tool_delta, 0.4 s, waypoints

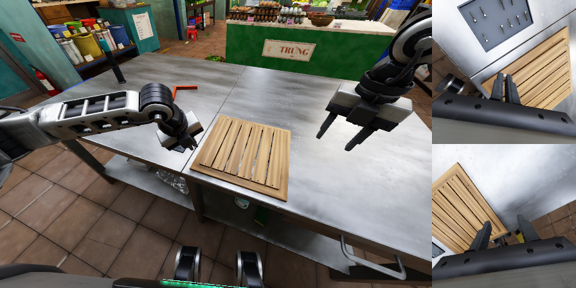R 295 264 251, 0 100 0, 77 0 -63, 54. L -76 362 316, 20 94 29, 85 -31 42, 6. Base. Head 4 48. Camera 1194, 0 75 66, 100 0 0

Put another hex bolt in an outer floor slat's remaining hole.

R500500500 L445514492513536535497 B500500500 E499500
